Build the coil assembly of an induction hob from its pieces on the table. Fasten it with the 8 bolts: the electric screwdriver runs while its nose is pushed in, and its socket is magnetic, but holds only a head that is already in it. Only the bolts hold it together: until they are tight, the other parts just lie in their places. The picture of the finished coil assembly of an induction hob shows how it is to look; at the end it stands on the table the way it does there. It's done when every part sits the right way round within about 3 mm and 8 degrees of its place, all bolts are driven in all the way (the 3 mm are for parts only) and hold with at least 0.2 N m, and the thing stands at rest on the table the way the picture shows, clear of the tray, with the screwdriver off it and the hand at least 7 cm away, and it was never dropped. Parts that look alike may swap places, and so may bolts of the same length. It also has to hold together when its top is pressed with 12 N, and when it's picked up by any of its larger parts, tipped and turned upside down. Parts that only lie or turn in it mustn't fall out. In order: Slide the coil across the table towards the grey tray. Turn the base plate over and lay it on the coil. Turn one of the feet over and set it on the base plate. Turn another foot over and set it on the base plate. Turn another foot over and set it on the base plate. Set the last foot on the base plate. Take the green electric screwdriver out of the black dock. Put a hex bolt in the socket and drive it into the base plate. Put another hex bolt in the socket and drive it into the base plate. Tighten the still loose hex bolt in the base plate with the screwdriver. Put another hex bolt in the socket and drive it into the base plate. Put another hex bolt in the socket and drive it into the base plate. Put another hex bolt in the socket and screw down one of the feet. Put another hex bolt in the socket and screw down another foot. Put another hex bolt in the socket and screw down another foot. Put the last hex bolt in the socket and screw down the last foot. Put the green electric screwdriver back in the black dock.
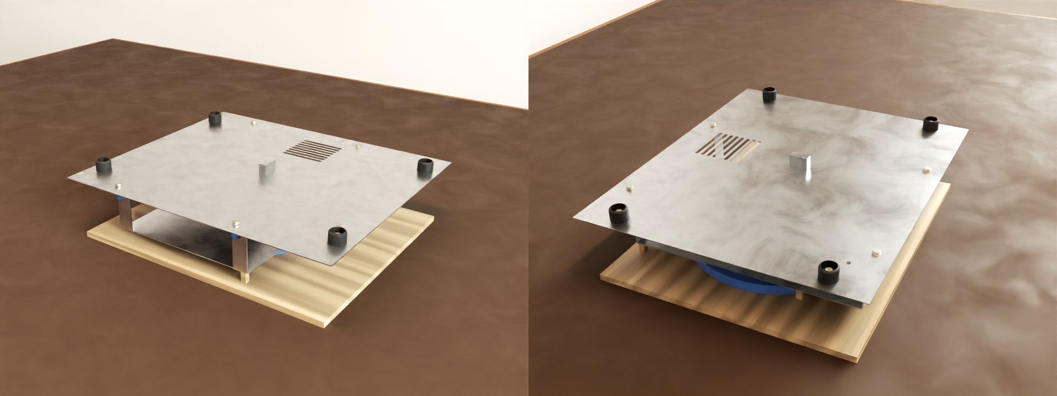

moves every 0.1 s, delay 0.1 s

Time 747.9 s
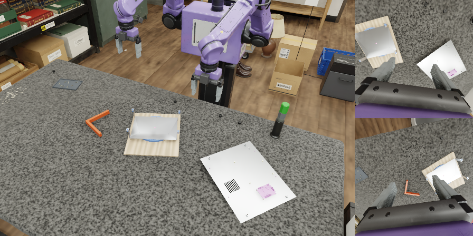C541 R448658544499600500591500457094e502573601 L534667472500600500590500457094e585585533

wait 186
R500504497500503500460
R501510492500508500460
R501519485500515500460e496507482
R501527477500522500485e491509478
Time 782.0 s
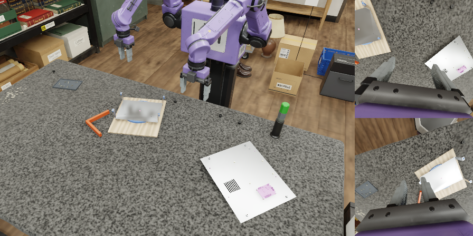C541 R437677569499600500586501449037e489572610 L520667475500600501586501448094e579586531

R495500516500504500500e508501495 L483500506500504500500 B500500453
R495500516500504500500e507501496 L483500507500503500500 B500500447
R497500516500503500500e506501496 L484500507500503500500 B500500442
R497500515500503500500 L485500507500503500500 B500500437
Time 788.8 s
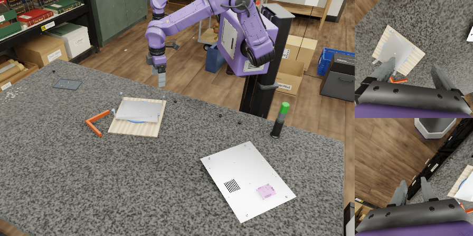C541 R478677627499600501535501406037e547575634 L484667502500600501534501406094e562580509

R501500502 L499500502 B500500585
R501500504 L497500503 B500500582
R501500507500501500500 L495500505500501500500 B500500578
R501500509500502500500 L494499506500502500500 B500500574
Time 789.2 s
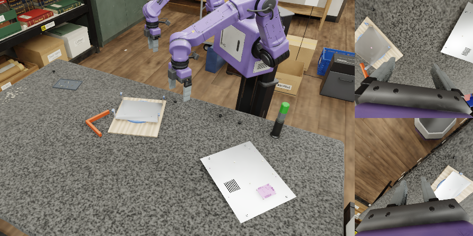C541 R471677593499600500558501419037e537575619 L510667474500600501558501419094e581580502

R501500510500502500500 L492499507 B500500569
R500500511500502500500 L490499508499502500500 B500500564
R499499513500503500500 L488500509500503500500 B500500558
R498500515500503500500 L487500509500504500500 B500500551
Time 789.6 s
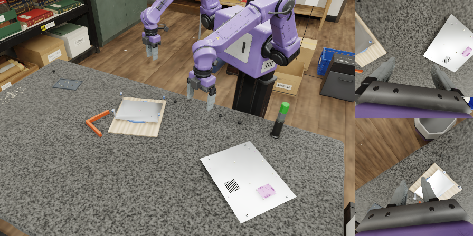C541 R472677573499600500570501428037e532574607 L528666461500600501570501428094e596581499

R498500517500504500500 L485500509500504500500 B500500544
R498500517500504500500 L483500509500504500500 B500500537
R497500518500504500500 L482500510500504500500 B500500529
R497500519500504500500 L482500510500504500500 B500500521
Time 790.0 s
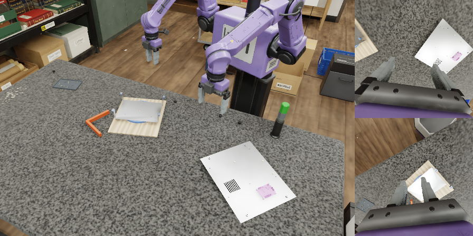C541 R473677561499600500576501435037e530573600 L540667455500600501576501435094e604582500

R496500520500504500500 L481500510500504500500 B500500513
R496500520500504500500 L480500510500504500500
R497500519500504500500 L481500510500504500500
R498500516500504500500 L484499508
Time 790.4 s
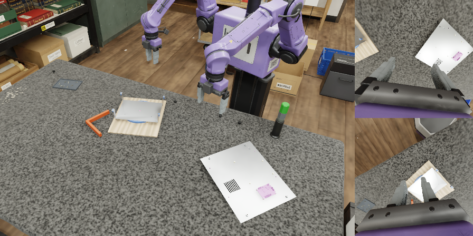C541 R473677563499600500575501434037e530573600 L538667456500600501575500434094e604584500

R498499511 L489500506500502500500
R499500506
R500500503 L498500501500501500500
hold
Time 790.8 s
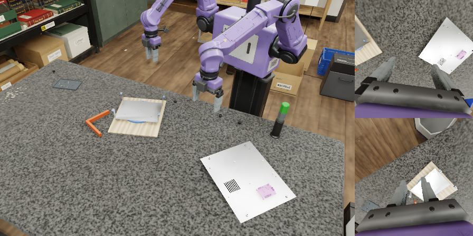C541 R472677567499600500573501432037e530572602 L534667458500600501573500432094e601585500

hold
hold
R500500499
hold
hold
